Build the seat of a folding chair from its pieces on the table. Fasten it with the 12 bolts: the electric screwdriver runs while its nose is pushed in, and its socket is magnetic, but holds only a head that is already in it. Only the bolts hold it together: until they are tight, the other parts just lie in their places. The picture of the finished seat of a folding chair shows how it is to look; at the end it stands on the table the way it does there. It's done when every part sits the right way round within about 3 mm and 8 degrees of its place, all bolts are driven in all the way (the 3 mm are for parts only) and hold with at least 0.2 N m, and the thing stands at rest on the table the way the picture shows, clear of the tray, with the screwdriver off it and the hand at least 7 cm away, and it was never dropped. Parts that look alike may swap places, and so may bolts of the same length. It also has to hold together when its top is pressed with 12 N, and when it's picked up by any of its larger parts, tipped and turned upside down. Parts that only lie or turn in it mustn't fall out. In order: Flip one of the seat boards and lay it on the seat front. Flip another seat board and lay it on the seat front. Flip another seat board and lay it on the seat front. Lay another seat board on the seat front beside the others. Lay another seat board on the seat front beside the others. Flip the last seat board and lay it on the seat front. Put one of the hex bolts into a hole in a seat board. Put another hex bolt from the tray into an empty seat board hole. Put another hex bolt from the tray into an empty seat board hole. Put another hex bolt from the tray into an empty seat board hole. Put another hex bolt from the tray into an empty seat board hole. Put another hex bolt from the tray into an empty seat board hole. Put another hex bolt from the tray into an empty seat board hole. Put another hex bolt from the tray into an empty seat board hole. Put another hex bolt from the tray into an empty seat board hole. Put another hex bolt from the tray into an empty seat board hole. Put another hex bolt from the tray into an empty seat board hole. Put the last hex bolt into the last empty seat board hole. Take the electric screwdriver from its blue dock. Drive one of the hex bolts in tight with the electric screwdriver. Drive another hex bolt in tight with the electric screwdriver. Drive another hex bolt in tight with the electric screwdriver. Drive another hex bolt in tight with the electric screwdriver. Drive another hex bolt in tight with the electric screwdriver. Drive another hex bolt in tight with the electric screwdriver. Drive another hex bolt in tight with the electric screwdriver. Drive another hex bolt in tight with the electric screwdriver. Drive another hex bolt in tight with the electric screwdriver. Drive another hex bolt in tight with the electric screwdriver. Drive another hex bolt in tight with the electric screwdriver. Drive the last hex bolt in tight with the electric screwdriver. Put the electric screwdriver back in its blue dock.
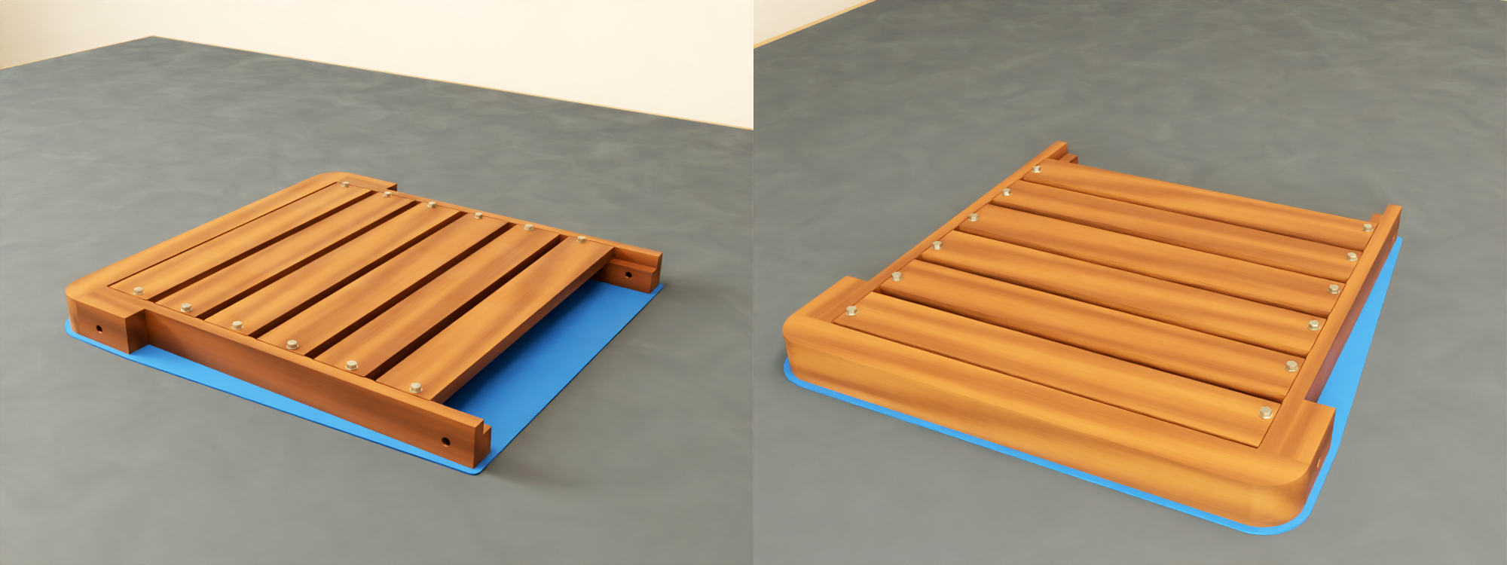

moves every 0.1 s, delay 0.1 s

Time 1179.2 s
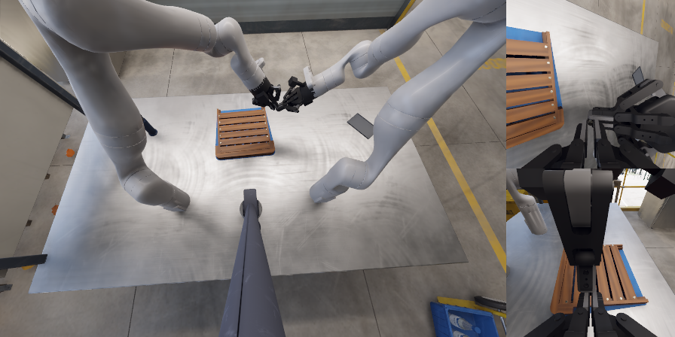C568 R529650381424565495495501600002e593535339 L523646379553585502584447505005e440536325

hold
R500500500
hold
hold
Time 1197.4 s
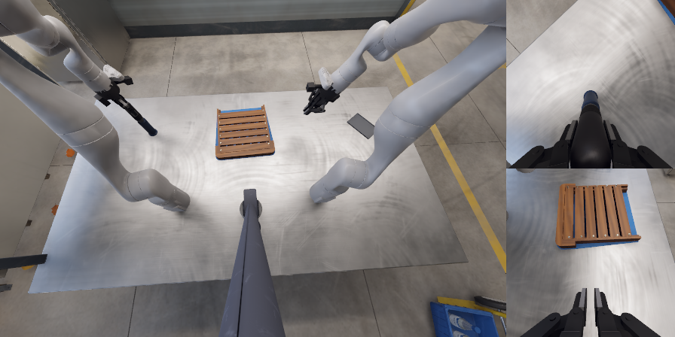C568 R562657383458591498494500600010e589531329 L362657383503600504579500439036e402535329

L499459502
L499451501
L502450500
L508454500
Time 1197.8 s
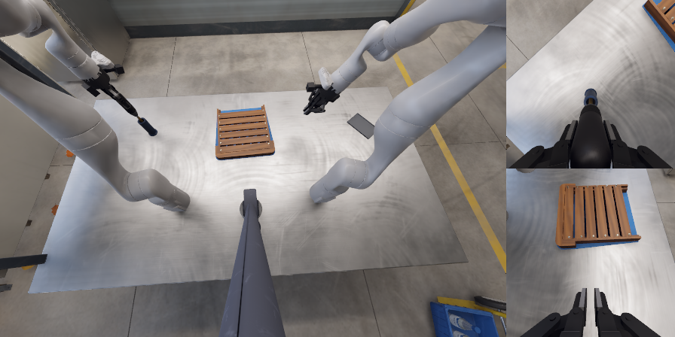C568 R562657383458591498494500600010e588531329 L362640384503600504579500439036e405531321

L517464501
L532479503
L545494505
L552504508
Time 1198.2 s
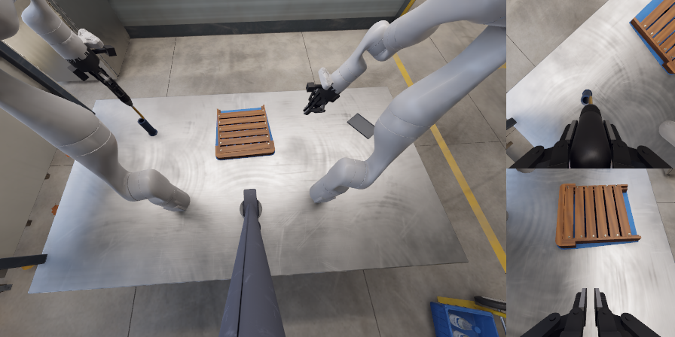C568 R562657383458591498494500600010e588531329 L372628384503600504580500439036e409529315

L554508511
L554509513
L553509514
L553509513
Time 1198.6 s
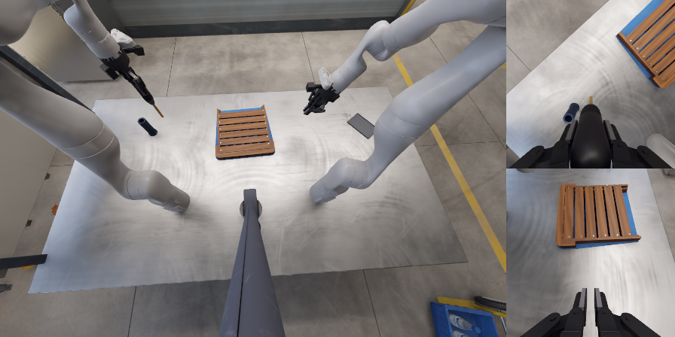C568 R562657383458591498494500600010e588531329 L394631389502600504580500439036e414529314

L554510512
L554510512
L553510512
L553509513
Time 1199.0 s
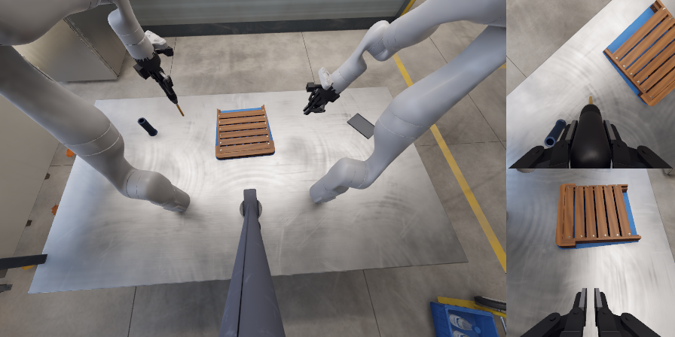C568 R562657383458591498494500600010e588531329 L414636394503600503580500439036e418530317

L553509514e520506516
L553510515
L550513514
L544515511
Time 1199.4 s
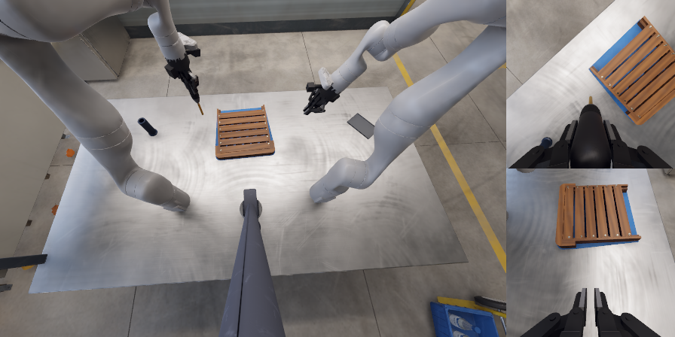C568 R562657383458591498494500600010e588531329 L440641400502600503580500439036e428533326

L533514507
L519511505
L508507502
L501504500
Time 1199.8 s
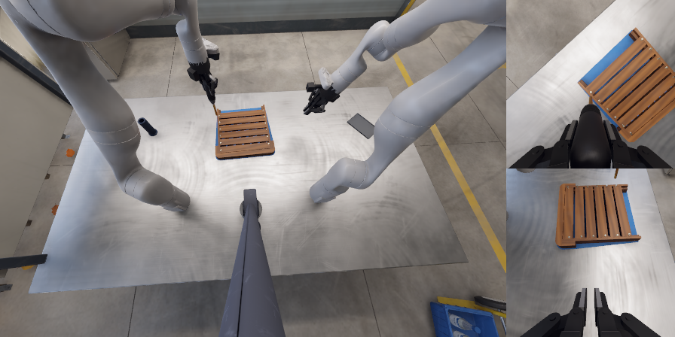C568 R562657383458591498494500600010e588531329 L452646403502600504579500439036e432536330

hold
L499498500
hold
hold
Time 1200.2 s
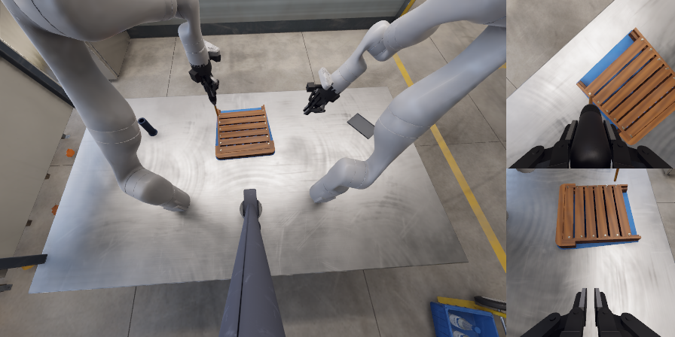C568 R562657383458591498494500600010e589531329 L452648403503600504579500439036e432536331

hold
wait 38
L501501502
L502503503
L503505505
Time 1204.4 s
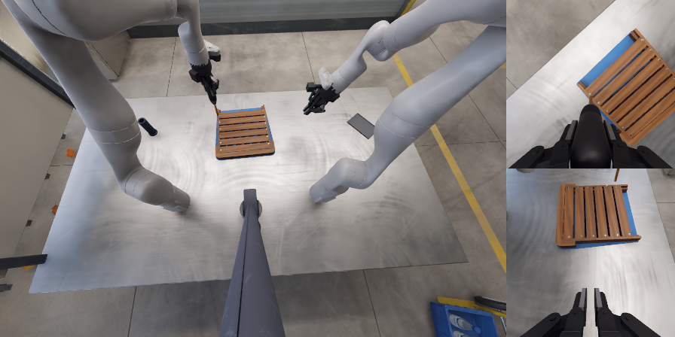C568 R562657383458591498494500600010e588531329 L452648404503600504579500439036e432536331

L503505505
L502505505
L501505503
L501504502
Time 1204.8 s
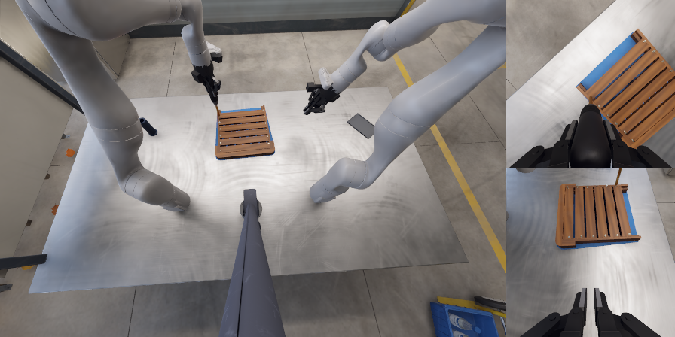C568 R562657383458591498494500600010e588531329 L453651406503600504579500439036e434538334

L501505500
L501505500
L500506500
L500506500
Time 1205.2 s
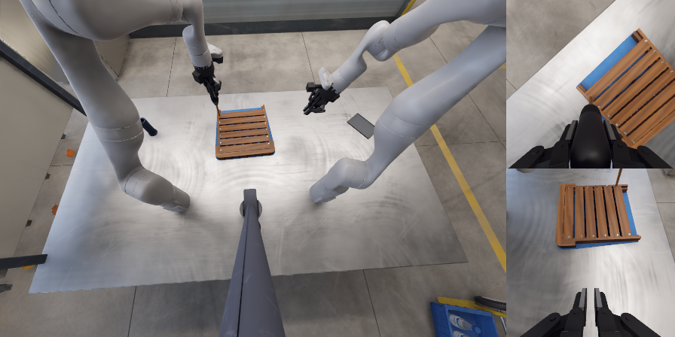C568 R562657383458591498494500600010e588531329 L453652406502600503579500439036e434538334

L500506500
L500507500
hold
L500506499
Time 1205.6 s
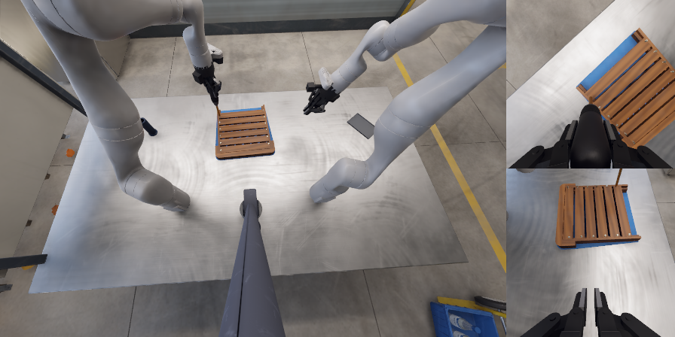C568 R562657383458591498494500600010e588531329 L453652406502600503579500439036e434538335

L500506499
hold
hold
hold
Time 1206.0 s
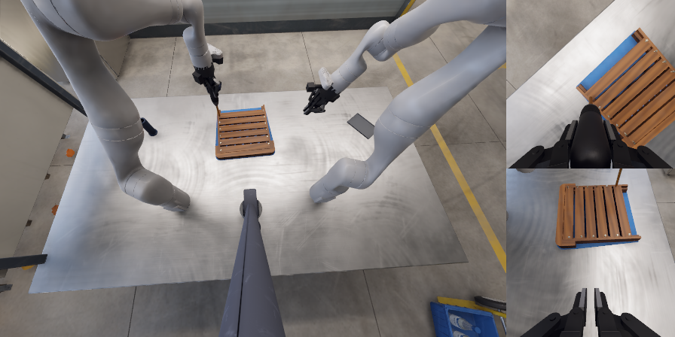C568 R562657383458591498494500600010e588531329 L453652406502600503579500439036e434538335

L500506500
hold
hold
L500506499
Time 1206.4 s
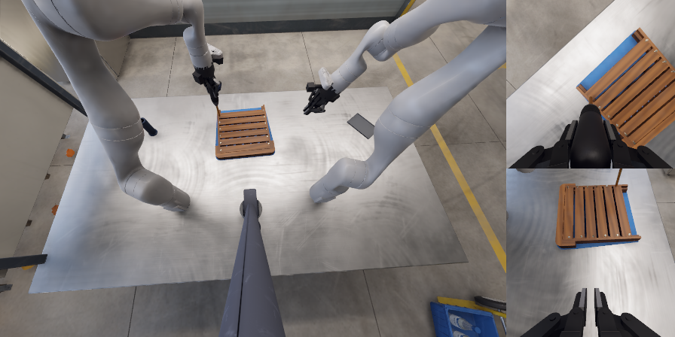C568 R562657383458591498494500600010e588531329 L453653406502600503579500439036e434538335

hold
hold
L500506500
hold
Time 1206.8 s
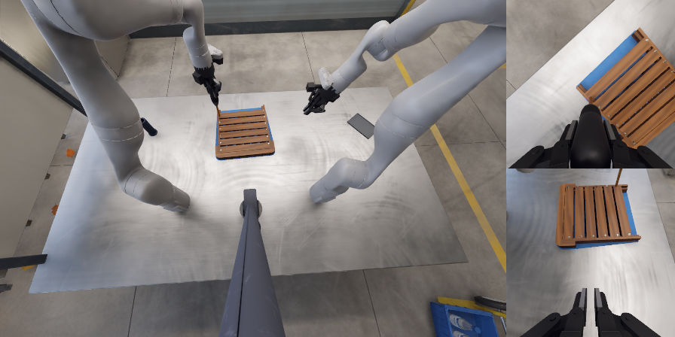C568 R562657383458591498494500600010e588531329 L453653406502600503579500439036e434538335

hold
L500506499
hold
hold
